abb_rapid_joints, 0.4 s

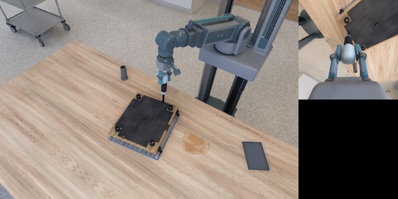R joints 16 105 24 24 0 -105 94, 524 -133 238, 0 0 -100, 94 -33 0, 36. Torso joints 605. Base. Camera 1216 299 1032, -52 -40 -76, -59 80 -2
MoveAbsJ [15.7,104.8,24.2,24.4,0.3,-104.6,93.7], vmax, fine, tool0;
g_MoveTo 35.5;
Set_torso [605.0];
Set_base [0.0,0.0,0.0];

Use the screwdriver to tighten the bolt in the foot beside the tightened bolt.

MoveAbsJ [15.8,104.5,24.0,24.2,0.4,-104.4,93.7], vmax, fine, tool0;
g_MoveTo 0.0;
